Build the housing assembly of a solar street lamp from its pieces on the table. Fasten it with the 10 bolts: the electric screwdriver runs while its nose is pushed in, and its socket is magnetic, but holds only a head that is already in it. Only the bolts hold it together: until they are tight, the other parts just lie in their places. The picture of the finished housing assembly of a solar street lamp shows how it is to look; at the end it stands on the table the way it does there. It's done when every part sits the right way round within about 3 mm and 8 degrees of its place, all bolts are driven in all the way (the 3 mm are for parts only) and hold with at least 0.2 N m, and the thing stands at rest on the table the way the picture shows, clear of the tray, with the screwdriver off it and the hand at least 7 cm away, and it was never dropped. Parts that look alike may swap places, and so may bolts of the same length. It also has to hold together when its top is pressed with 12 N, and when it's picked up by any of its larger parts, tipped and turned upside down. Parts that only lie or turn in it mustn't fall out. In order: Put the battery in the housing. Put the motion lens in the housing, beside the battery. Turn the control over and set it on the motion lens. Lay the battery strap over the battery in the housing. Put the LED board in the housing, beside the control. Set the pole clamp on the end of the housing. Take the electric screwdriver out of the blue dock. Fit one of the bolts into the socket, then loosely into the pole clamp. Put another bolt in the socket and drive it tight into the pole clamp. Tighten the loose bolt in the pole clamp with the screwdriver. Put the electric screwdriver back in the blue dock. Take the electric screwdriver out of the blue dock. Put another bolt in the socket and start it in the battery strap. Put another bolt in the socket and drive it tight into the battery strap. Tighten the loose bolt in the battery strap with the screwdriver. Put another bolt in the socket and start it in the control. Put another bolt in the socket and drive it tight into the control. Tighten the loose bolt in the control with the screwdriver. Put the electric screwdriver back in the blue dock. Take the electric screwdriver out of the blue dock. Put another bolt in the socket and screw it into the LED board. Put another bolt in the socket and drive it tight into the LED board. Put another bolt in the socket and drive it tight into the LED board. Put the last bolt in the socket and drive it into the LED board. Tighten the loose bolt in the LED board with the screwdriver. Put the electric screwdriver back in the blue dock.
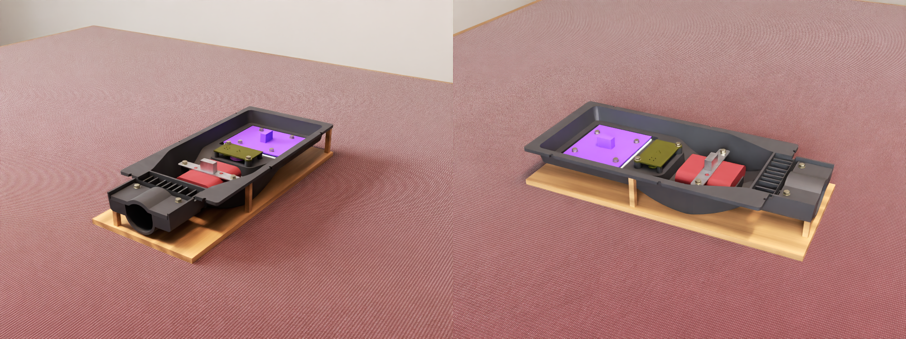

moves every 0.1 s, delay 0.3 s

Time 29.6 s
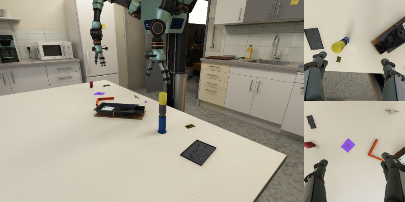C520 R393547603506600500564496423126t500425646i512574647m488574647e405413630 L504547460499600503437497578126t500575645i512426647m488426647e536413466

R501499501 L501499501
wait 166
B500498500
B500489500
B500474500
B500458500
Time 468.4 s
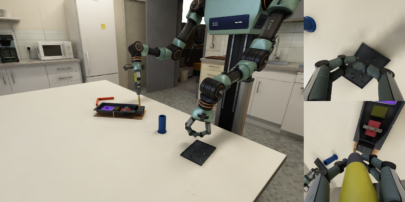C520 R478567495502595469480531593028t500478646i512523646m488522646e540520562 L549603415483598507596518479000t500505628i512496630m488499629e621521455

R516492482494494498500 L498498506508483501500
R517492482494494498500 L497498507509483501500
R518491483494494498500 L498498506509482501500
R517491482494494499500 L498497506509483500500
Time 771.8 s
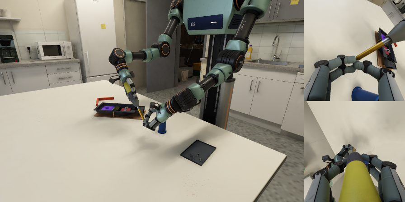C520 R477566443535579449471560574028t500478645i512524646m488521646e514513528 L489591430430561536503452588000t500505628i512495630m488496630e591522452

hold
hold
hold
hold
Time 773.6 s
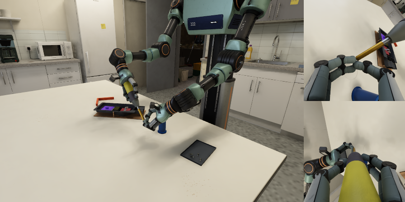C520 R477566442534578448450562560028t500478645i512524646m488521646e514514528 L489591430430561536503452588000t500505628i512495630m488496630e591522452

Li500499500
Lt500499500
L501499500t500499500
L501500500
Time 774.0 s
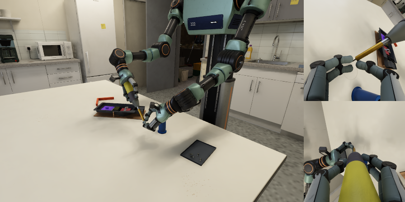C520 R477566442534578448450562560028t500478645i512524646m488521646e514514528 L489591430430561536503452588006t500512629i512489631m488490631e591522452

L502501499
L503502498
L504502497
L504503497
L504503498
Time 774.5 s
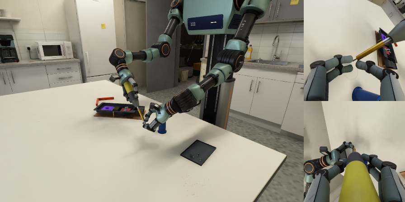C520 R477566442534578448450562560028t500478645i512524646m488521646e514514528 L489591430430561536503452588005t500511629i512489631m488490631e591522452

L503503498
L502502499
hold
L501499501
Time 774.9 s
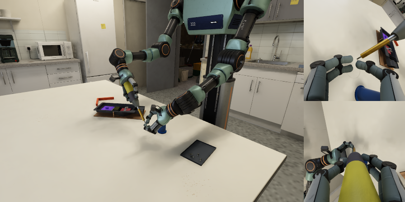C520 R477566442534578448450562560028t500478645i512524646m488521646e514514528 L490593429430561536503452588005t500511629i512489631m488490631e591521450

hold
hold
hold
hold
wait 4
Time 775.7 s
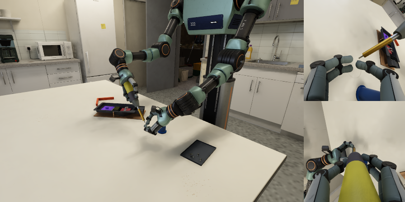C520 R477566442534578448450562560028t500478645i512524646m488521646e514514528 L491594428430561536503452588005t500511629i512489631m488490631e590521450

hold
hold
hold
hold
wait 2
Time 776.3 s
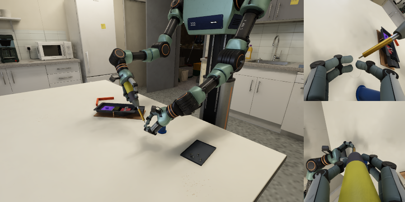C520 R477566442534578448450562560028t500478645i512524646m488521646e514514528 L491594428430561536503452588005t500511629i512489631m488490631e590521450

hold
hold
hold
hold
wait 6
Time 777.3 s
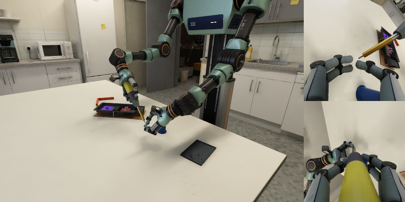C520 R477566442534578448450562560028t500478645i512524646m488521646e514514528 L491594428430561536503452588005t500511629i512489631m488490631e590521450

hold
hold
hold
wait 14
R500497505500500502500 L504496500
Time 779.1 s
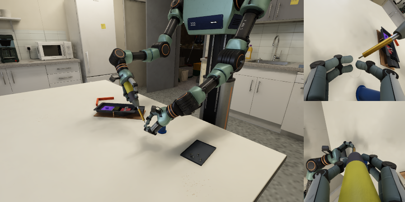C520 R477566442534578448450562560028t500478645i512524646m488521646e514514528 L491594428430561536503452588005t500511629i512489631m488490631e590521450

R494497516502498505500 L512488497499501500500
R488497529504495509500 L518484495497503500500
R482496540506492512500 L518488496492507501500
R480496546507491514500 L512495498488511502500
R478497550508490515500 L508500498486514503500
R478498550509490515500 L507502498486514503500
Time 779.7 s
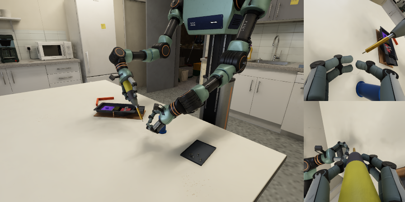C520 R474566448530582451444557560028t500478645i512524646m488521646e515515531 L494591427431562536505454589005t500511629i512489631m488490631e595523451

R478497550510489514500 L507503497485514503500
R478496549510489514500 L508502498485514502500
R478496551511489514500 L508502497485515502500
R478497551511489513500 L508502497486515502500
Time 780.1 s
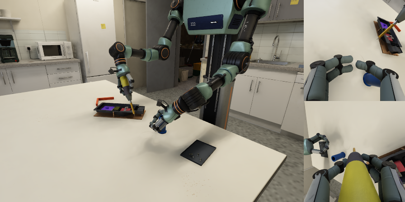C520 R466566468518591464427537557028t500478645i512524646m488521646e514519540 L499591426434566536522471593005t500511629i512489631m488490631e597524451

R478497552512488512500 L508502496486515503500
R480498550511489511500 L508502496486515502500
R482499544510490510500 L508502496486515502500
R486501533508492508500 L508501496487515502500
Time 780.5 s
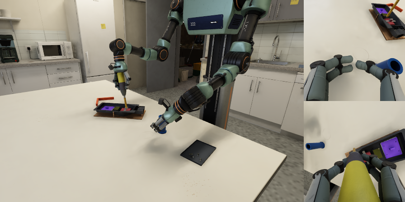C520 R456566489505598480414514548028t500478645i512524646m488521646e513521549 L502593424439571535542492590005t500511629i512489631m488490631e598524451

R492505518505496505500 L509502497487515502500
R498508508 L509502497487516502500
R501505502501500500500 L509502497487516501500
L508501497488516501500
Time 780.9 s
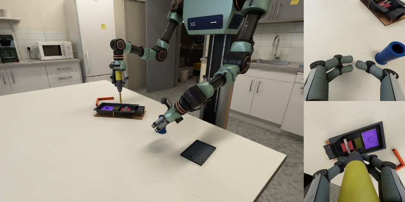C520 R448567507493600493407496536028t500478645i512524646m488521646e512522559 L505595423444576533560510579005t500511629i512489631m488490631e598524450

L508501497488516502500
L509500496488516502500
L510500495488516501500
L510500495488517501500
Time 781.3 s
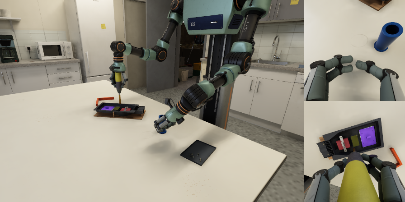C520 R447569510492600496406494535028t500478645i512524646m488521646e512522559 L509596421449580531575525561005t500511629i512489631m488490631e599524450

L509501495488517501500
L509501496488517501500
L509501496488517501500
L509502495489517500500
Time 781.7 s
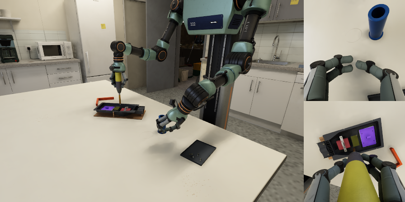C520 R447569510492600496406494535028t500478645i512524646m488521646e512522559 L513597418453584528586536536005t500511629i512489631m488490631e600524450

L509501495489517500500
L509500494490517500500
L510501495490517500500
L509501494490517500500
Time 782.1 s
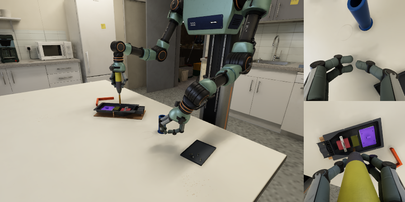C520 R447569510492600496406494535028t500478645i512524646m488521646e512522559 L516599416458588524591541508005t500511629i512489631m488490631e600524450

L509500494490518500500
L508500494490518500500
L509500494490519499500
L510500495491518499500
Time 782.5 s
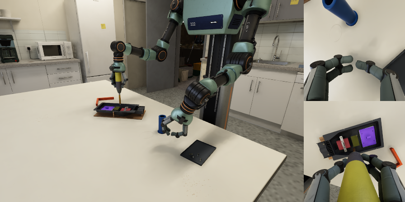C520 R447569510492600496406494535028t500478645i512524646m488521646e512522559 L520600413463591521589540480005t500511629i512489631m488490631e601524450

L510499494491518499500
L510500494491518499500
L510500494491518499500
L510499494492518498500
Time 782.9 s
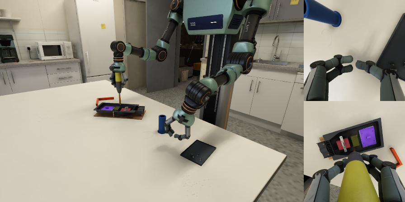C520 R447569510492600496406494535028t500478645i512524646m488521646e512522559 L523600410469593517580535452005t500511629i512489631m488490631e601524449

L510499493492519498500
L510499493492519498500
L510499494493519498500
L510499494493518497500
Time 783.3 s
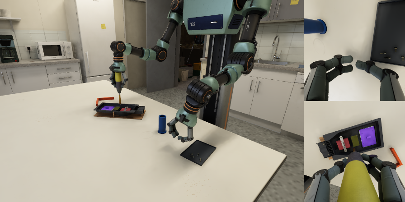C520 R447569510492600496406494535028t500478645i512524646m488521646e512522559 L527601407473595513567528431005t500511629i512489631m488490631e602524449

L510498493493518497500
L511498494493519497500
Rm500483493 L511497493493519497500
L511497493494519497500
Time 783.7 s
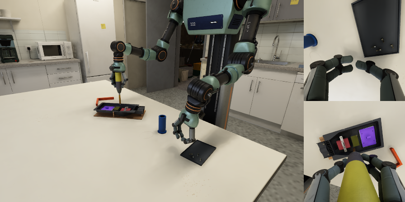C520 R447569510492600496406494535028t500478645i512524646m488521646e512522559 L531601403479597508544517412005t500511629i512489631m488490631e602524449

L511497492494519497500
L511500493494518496500
L509506494495515497500
L506511496497512497500
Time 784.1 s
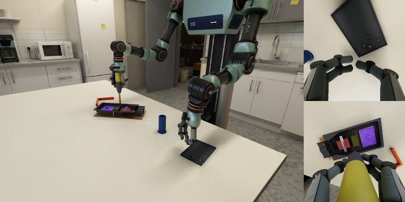C520 R447569510492600496406494535027t500478645i512524646m488521646e512522559 L535600399484599504519507402005t500511629i512489631m488490631e603524449

L503514498
L501513500
L501508501
hold
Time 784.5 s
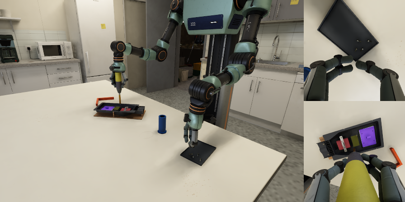C520 R447569510492600496406494535027t500478645i512524646m488521646e512522559 L538602396489599500497500400005t500511629i512489631m488490631e603524448

hold
hold
hold
hold
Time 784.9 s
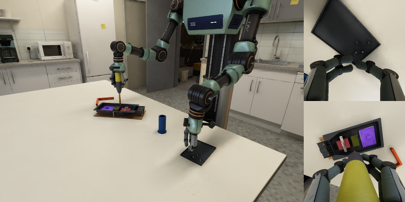C520 R447569509492600496406494535027t500478645i512524646m488521646e512522559 L538606396490599500495499400005t500511629i512489631m488490631e601524447

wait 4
Rm500484494
hold
hold
hold
R501498499
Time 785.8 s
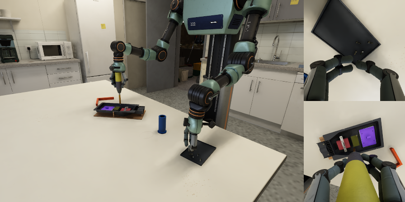C520 R447569510492600496406494535027t500478645i512524646m488521646e512522559 L538606396490599500496499400005t500511629i512489631m488490631e601524448

R500499497
R500500495
R500500495
R500500496
R500500498
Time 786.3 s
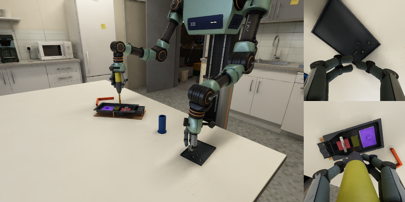C520 R447570509492600496406494535027t500478645i512524646m488521646e512522559 L538606396490599500496499400005t500511629i512489631m488490631e601524448

R500501500
R501501501
R501500500
R501499500
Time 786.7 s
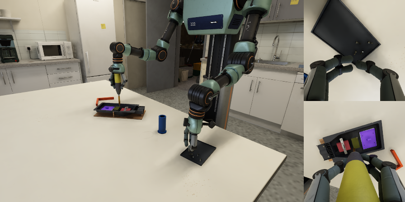C520 R447571507492600496406494535027t500478645i512524646m488521646e512521557 L538606396490599500496499400005t500511629i512489631m488490631e601524448

R501499500
hold
R502500501
hold
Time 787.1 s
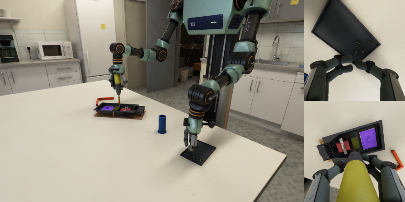C520 R446572507492600496406494535027t500478645i512524646m488521646e512521557 L538606396490599500496499400005t500511629i512489631m488490631e601524448

R502501501
R501498500
hold
hold
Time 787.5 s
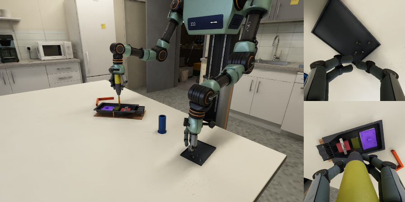C520 R447572507492600496406494535027t500478645i512524646m488521646e512522557 L538606396490599500496499400005t500511629i512489631m488490631e601524448

hold
hold
hold
R501497501
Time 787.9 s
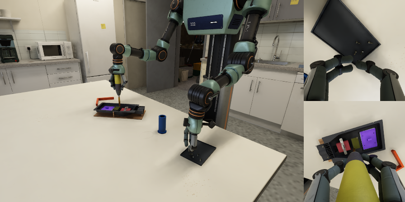C520 R447572507492600496406494535027t500478645i512524646m488521646e512522556 L538606396490599500496499400005t500511629i512489631m488490631e601524447

hold
R501498501
R501499501
hold
R502499501
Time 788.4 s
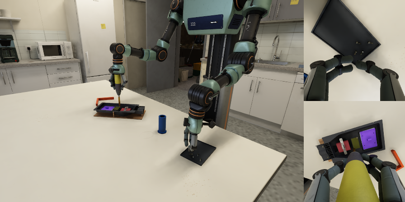C520 R447572507492600496406494535027t500478645i512524646m488521646e512522557 L538606396490599500496499400005t500511629i512489631m488490631e601524448

R501499500
R501499500
R501499499
hold
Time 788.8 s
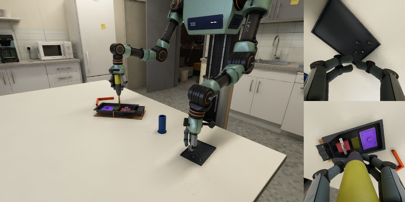C520 R447573507492600496406494535027t500478645i512524646m488521646e512522557 L538606396490599500496499400005t500511629i512489631m488490631e601524448

R502499500
R501499501
R501500501
R501500501
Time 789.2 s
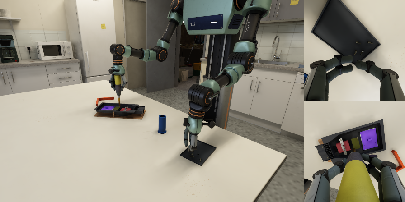C520 R447573507492600496406494535027t500478645i512524646m488521646e513522556 L538606396490599500496499400005t500511629i512489631m488490631e601524448

R501501500
R501498500
hold
hold
hold
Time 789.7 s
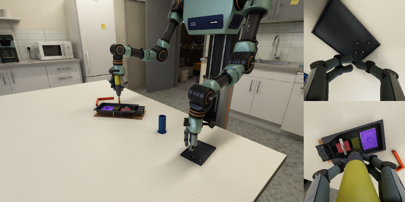C520 R447574507492600496406494535027t500478645i512524646m488521646e513522556 L538606396490599500496499400005t500511629i512489631m488490631e601524448

hold
hold
hold
hold
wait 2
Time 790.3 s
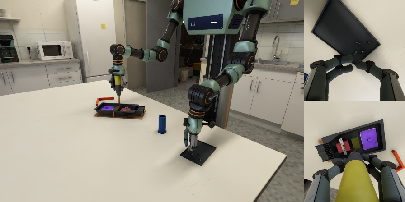C520 R447574507492600496406494535027t500478645i512524646m488521646e513522556 L538606396490599500496499400005t500511629i512489631m488490631e601524448

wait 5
R501499501
R501502501
R501506501
R501507501
R501504501
hold
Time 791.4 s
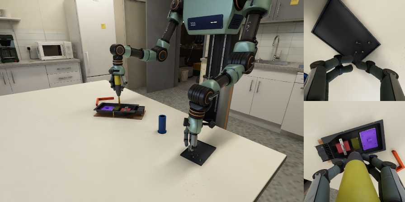C520 R446574507492600496406494535027t500478645i512524646m488521646e513522556 L538606396490599500496499400005t500511629i512489631m488490631e601524448

hold
hold
hold
hold
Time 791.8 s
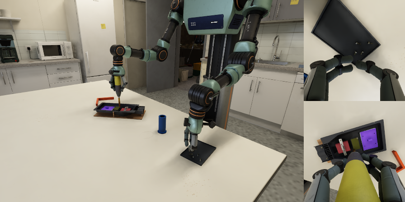C520 R447575507492600496406494535027t500478645i512524646m488521646e513522556 L538606396489599500496499400005t500511629i512489631m488490631e601524447

hold
R502504501
hold
hold
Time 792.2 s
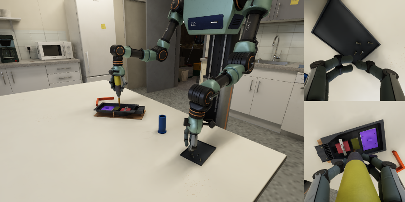C520 R446575507492600496406494535027t500478645i512524646m488521646e513522556 L538606396489599500496499400005t500511629i512489631m488490631e601524447

Rm500484495
hold
hold
hold
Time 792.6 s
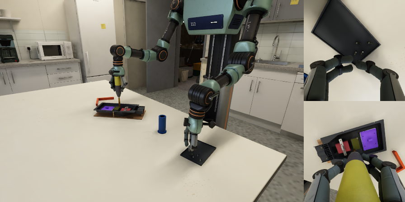C520 R447575507492600496406494535027t500478645i512524646m488521646e513522556 L538606396489599500496499400005t500511629i512489631m488490631e601524447

hold
R501503501
hold
R501503501
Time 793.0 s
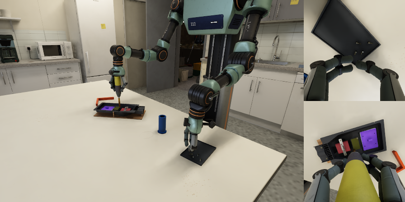C520 R447575507492600496406494535027t500478645i512524646m488521646e513522556 L538606396490599500496499400005t500511629i512489631m488490631e601524447

hold
R502504502
hold
hold
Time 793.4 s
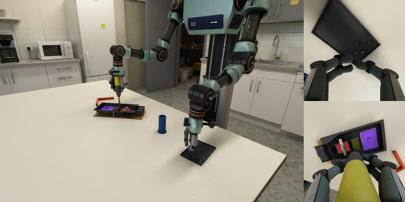C520 R446575507492600496406494535027t500478645i512524646m488521646e513522556 L538606396490599500496499400005t500511629i512489631m488490631e601524447

hold
hold
hold
hold
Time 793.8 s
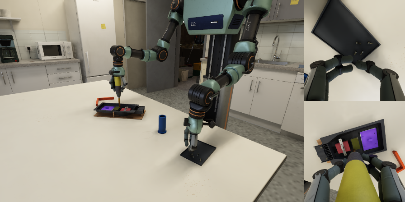C520 R447575507492600496406494535027t500478645i512524646m488521646e513522556 L538606396489599500496499400005t500511629i512489631m488490631e601524447

hold
R501503501
hold
hold
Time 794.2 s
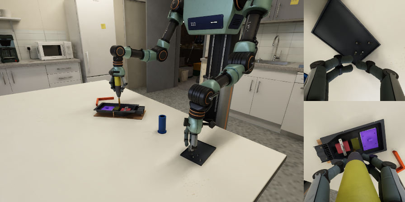C520 R447575507492600496406494535027t500478645i512524646m488521646e513522556 L538606396490599500496499400005t500511629i512489631m488490631e601524447

hold
hold
hold
R502503501
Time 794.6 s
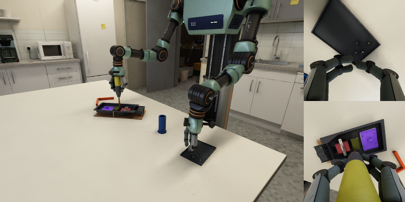C520 R446576507492600496406494535027t500478645i512524646m488521646e513522556 L538606396490599500496499400005t500511629i512489631m488490631e601524447

Ri500478492
R502503501500500500500
hold
hold
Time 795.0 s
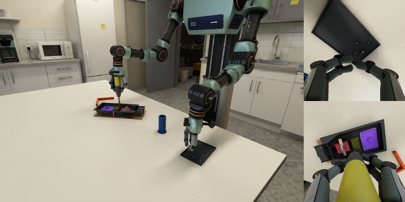C520 R446576507492600496406494534027t500478645i512524646m488521646e513522556 L538606396490599500496499400005t500511629i512489631m488490631e601524447

hold
hold
hold
hold
